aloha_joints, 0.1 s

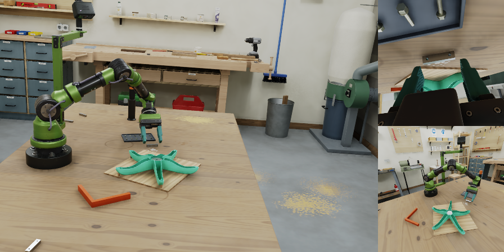R joints -25 60 39 81 -102 115 -64, 378 237 32, 22 -67 -71, 95 31 0, 62. Camera 527 -1404 626, 1 95 -30, 100 2 7
[-0.439, 1.045, 0.676, 1.417, -1.788, 2.000, -1.114, 0.66]

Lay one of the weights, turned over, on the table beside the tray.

[-0.241, 1.020, 0.862, 1.517, -1.727, 1.845, -1.041, 0.66]
